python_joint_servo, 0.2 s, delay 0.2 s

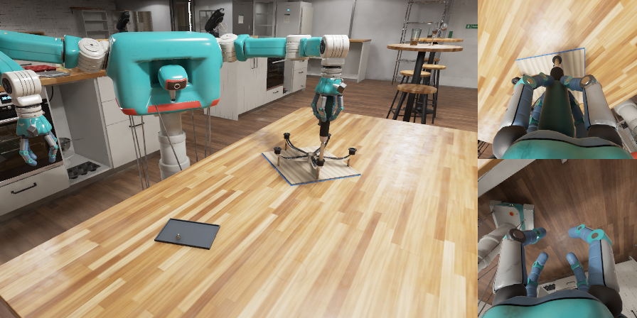R joints 51 100 -64 119 -87 70 -18, 346 -461 150, 0 -1 -100, -63 -78 0, 50, tips 0 -31 123, 31 0 123, 0 32 123, -31 0 123. L joints 80 55 -66 59 -90 92 -43, 594 375 233, 3 -2 -100, 45 -89 3, 24, tips 0 16 122, 15 0 122, 0 -22 122, -22 0 122. Torso joints 437. Base. Camera 1335 -287 512, -83 39 -41, 43 90 0
right.servo_j([0.894, 1.738, -1.122, 2.074, -1.519, 1.225, -0.320])
right.gripper.move(0.050)
right.move_thumb(0.000, -0.031, 0.123)
right.move_index(0.031, 0.000, 0.123)
right.move_middle(0.000, 0.032, 0.123)
right.move_ring(-0.031, 0.000, 0.123)
left.servo_j([1.405, 0.966, -1.152, 1.032, -1.566, 1.606, -0.753])
left.gripper.move(0.024)
left.move_thumb(0.000, 0.016, 0.122)
left.move_index(0.015, 0.000, 0.122)
left.move_middle(0.000, -0.022, 0.122)
left.move_ring(-0.022, 0.000, 0.122)
torso.move(0.437)
base.move(0.000, 0.000, 0.000)

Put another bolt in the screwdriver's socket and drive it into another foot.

right.servo_j([0.895, 1.736, -1.122, 2.072, -1.519, 1.228, -0.319])
right.move_thumb(0.000, -0.032, 0.123)
right.move_ring(-0.032, 0.000, 0.123)
left.servo_j([1.395, 0.962, -1.154, 1.027, -1.566, 1.598, -0.758])
left.gripper.move(0.009)
left.move_thumb(-0.001, 0.001, 0.113)
left.move_index(-0.008, -0.009, 0.107)
left.move_middle(-0.004, 0.010, 0.100)
left.move_ring(0.010, -0.008, 0.101)
